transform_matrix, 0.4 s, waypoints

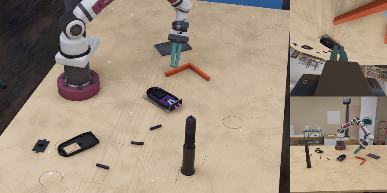R 360 150 81, 2 -70 -72, 95 23 -19, 6. Camera 686 -1460 1160, -21 77 -60, 96 26 -1
matrix: -0.297 0.955 0.021 0.360 0.679 0.227 -0.698 0.150 -0.671 -0.193 -0.716 0.081; gripper: 0.006

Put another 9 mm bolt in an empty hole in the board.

matrix: -0.016 0.991 -0.130 0.394 0.380 -0.114 -0.918 0.032 -0.925 -0.064 -0.375 0.078; gripper: 0.000
